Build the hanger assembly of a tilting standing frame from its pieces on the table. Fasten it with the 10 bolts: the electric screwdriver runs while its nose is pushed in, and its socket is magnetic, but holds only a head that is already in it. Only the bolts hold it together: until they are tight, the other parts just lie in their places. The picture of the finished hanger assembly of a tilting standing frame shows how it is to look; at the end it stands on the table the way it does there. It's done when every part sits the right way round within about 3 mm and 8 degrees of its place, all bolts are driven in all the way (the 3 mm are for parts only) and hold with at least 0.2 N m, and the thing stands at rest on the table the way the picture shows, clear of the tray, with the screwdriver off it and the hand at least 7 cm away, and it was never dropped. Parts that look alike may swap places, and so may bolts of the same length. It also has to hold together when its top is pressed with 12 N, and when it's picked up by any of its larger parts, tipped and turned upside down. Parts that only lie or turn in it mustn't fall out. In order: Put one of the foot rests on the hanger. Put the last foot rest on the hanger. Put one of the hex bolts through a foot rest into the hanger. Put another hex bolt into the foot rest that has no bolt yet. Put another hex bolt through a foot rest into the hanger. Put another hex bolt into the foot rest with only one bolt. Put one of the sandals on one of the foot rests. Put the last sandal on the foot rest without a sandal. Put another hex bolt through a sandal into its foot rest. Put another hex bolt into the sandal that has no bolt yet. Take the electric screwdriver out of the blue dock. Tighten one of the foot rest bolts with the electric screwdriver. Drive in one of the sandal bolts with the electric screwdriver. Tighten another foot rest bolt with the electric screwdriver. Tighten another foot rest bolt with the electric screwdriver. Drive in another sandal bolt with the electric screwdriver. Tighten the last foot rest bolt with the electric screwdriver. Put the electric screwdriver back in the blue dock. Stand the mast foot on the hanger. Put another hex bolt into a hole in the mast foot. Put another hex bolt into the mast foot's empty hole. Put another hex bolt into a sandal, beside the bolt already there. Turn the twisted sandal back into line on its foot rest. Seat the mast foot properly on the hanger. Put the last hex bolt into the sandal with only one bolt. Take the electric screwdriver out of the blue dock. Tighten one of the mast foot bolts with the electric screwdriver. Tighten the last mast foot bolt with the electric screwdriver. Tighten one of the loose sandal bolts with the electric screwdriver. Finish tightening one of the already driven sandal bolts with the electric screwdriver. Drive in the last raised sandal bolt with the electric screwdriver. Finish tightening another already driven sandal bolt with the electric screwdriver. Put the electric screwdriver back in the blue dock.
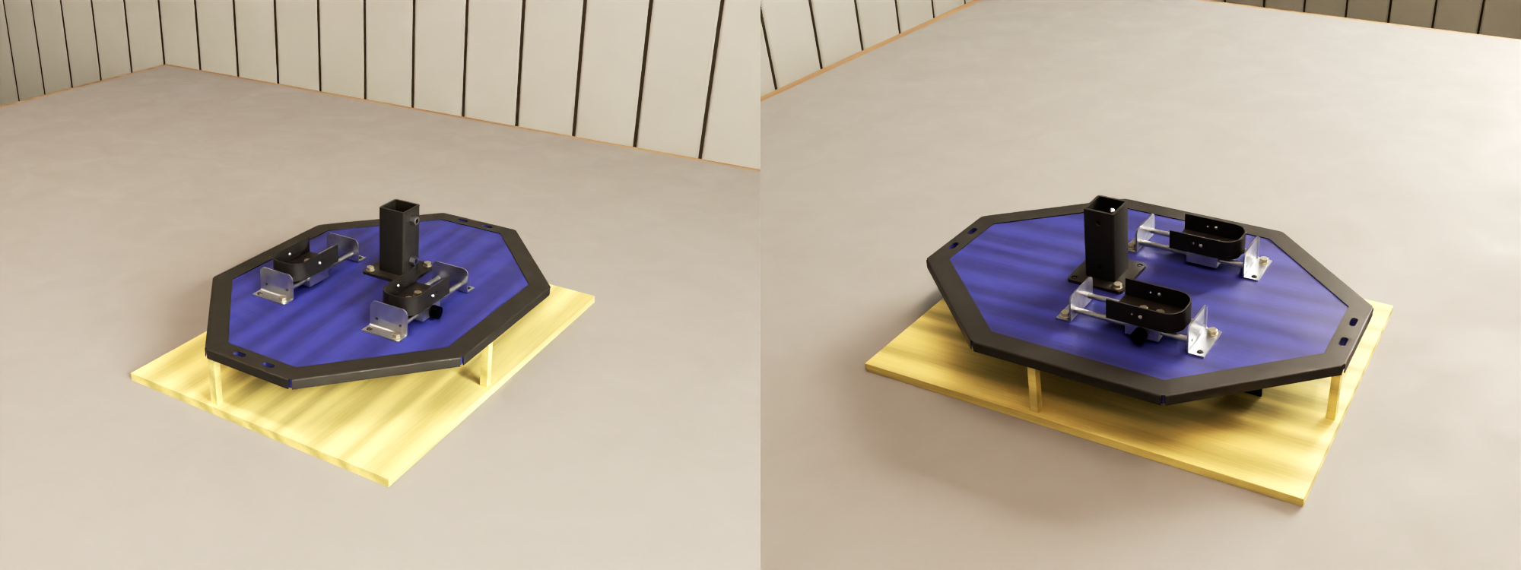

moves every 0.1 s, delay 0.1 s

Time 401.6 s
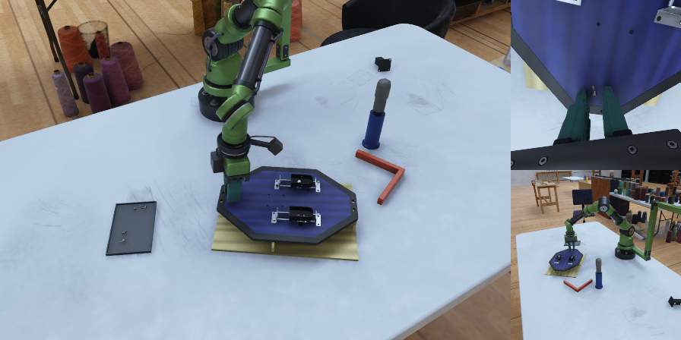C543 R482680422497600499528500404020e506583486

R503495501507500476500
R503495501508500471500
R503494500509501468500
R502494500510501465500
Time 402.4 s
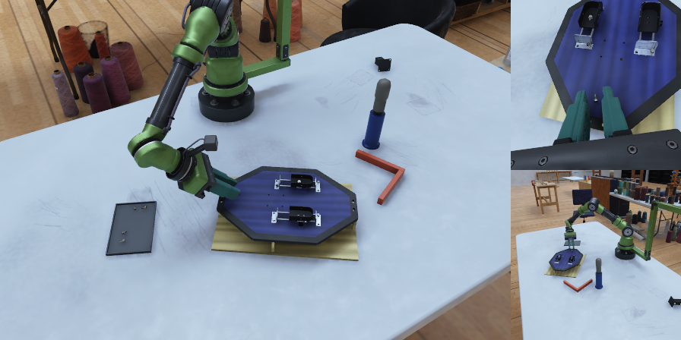C543 R484676422574564520527500404020e474592467

R500499500509501466500
R500499500508501469500
R500500500507501474500
R500501500506501479500
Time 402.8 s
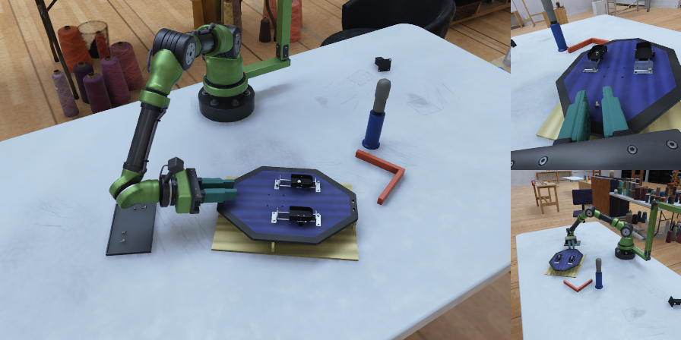C543 R484676422595519525526499403020e454609460

R500501499504501487500
hold
hold
hold
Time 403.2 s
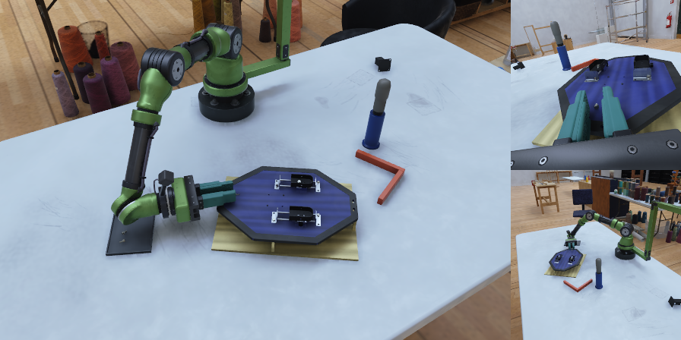C543 R484676421597503525525500403020e447619459

hold
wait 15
R501501501500499500500
R503502502500498500500
R504503502
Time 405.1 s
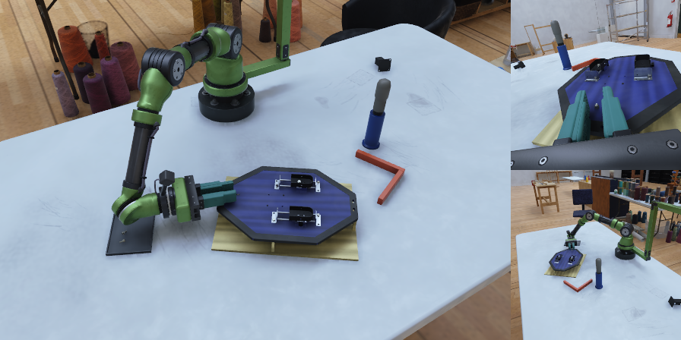C543 R484676422597503526526500403020e447619459

R503503502
hold
R500501500
hold
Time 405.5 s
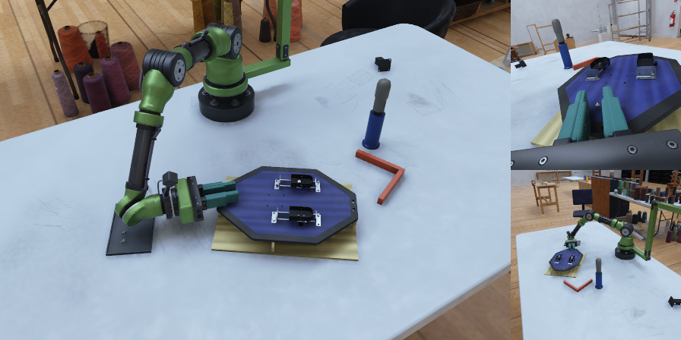C543 R485677422596503527527500404020e448619458

hold
hold
hold
R499500500
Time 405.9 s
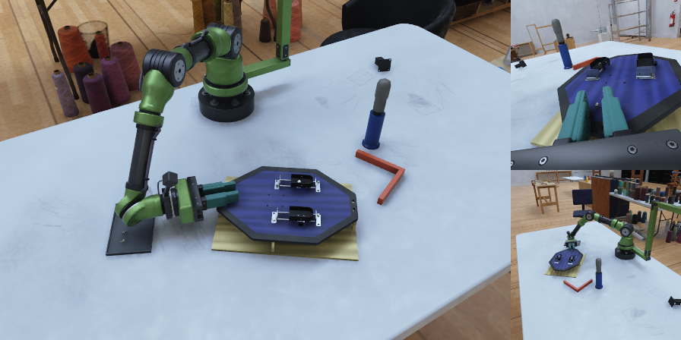C543 R485677422596503527527500404020e448619458

R499500500500499500480
hold
hold
hold
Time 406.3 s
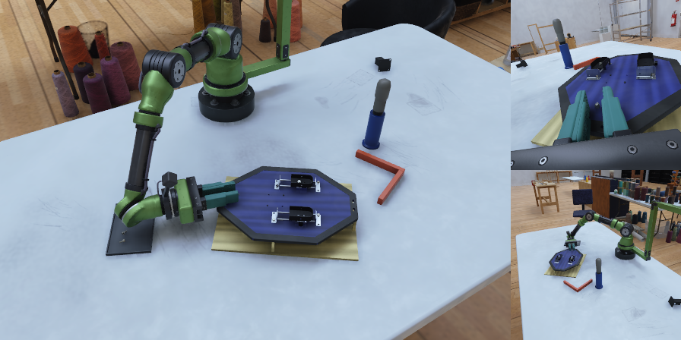C543 R485677422596503528528500404020e447620458

hold
hold
hold
hold
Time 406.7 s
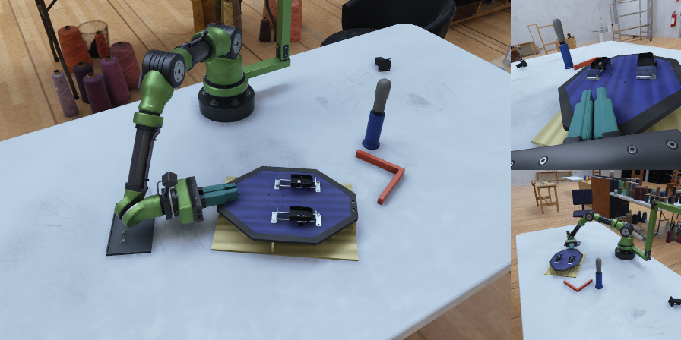C543 R485677422596503528528500404006e447620458

hold
hold
hold
hold
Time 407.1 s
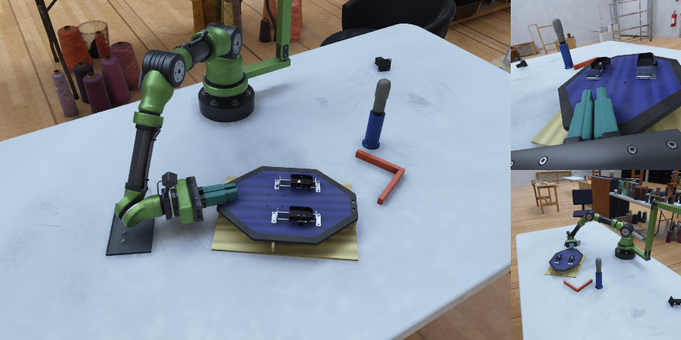C543 R485677422596503528528500404006e447620458

hold
hold
hold
hold
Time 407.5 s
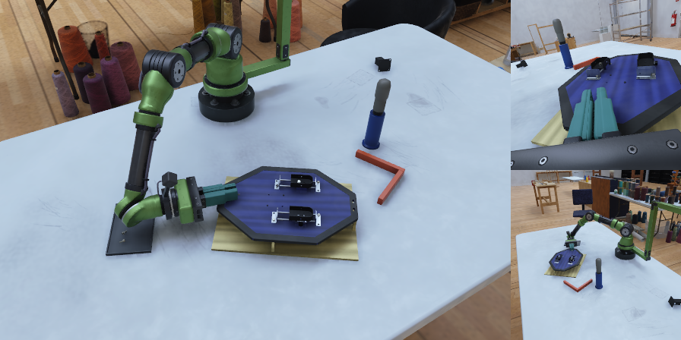C543 R485677422596503528528500404006e447620458

hold
hold
hold
hold
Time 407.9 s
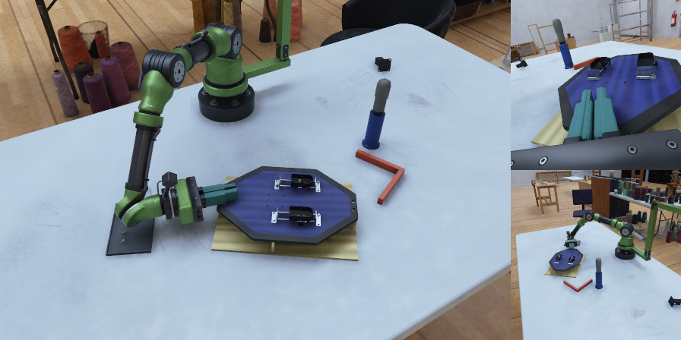C543 R485677422596503528528500404006e447620458

hold
hold
hold
hold
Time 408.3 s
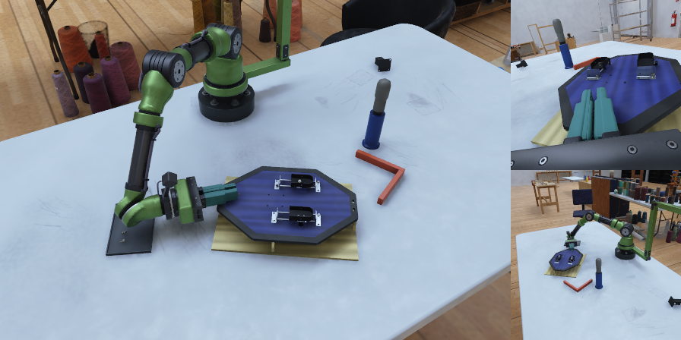C543 R485677422596503528528500404006e447620458

hold
hold
hold
hold
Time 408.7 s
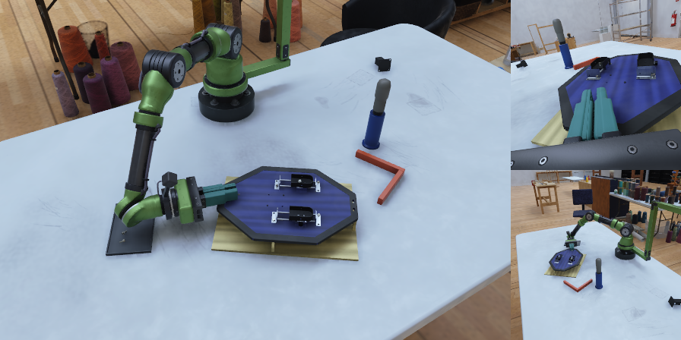C543 R485677422596503528528500404006e447620458

hold
hold
hold
hold
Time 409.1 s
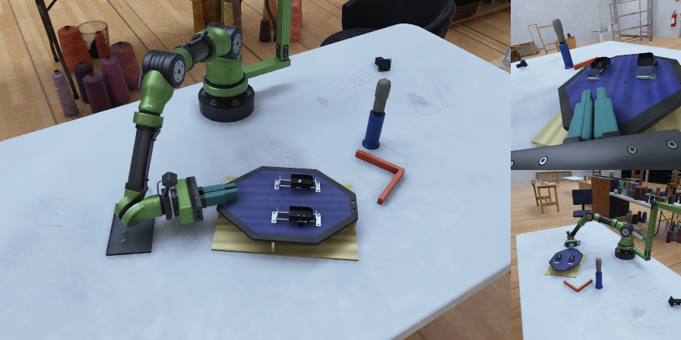C543 R485677422596503528528500404006e447620458

hold
hold
hold
hold
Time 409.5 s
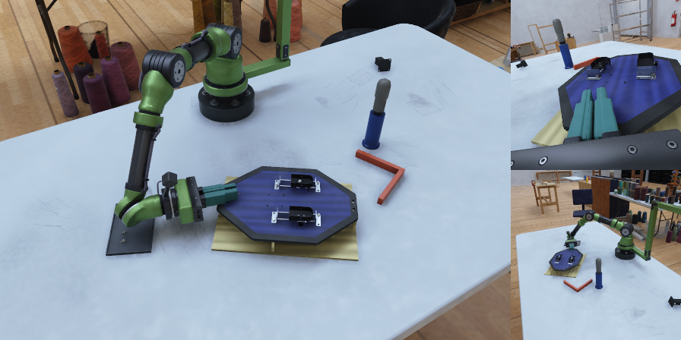C543 R485677422596503528528500404006e447620458

hold
hold
hold
hold
